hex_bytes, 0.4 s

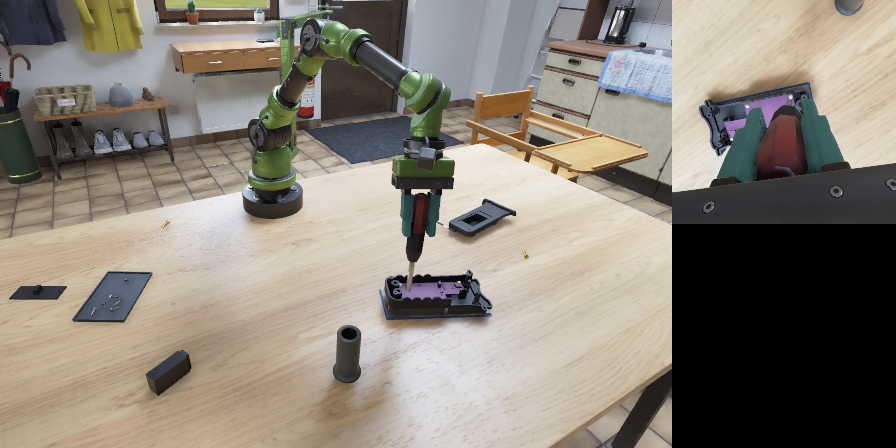R 155 382 626, 2 96 -26, -100 1 -3, 32. Camera 584, 2 52 86, 100 -3 0

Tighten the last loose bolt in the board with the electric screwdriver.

80E8098277F780A80CFFF
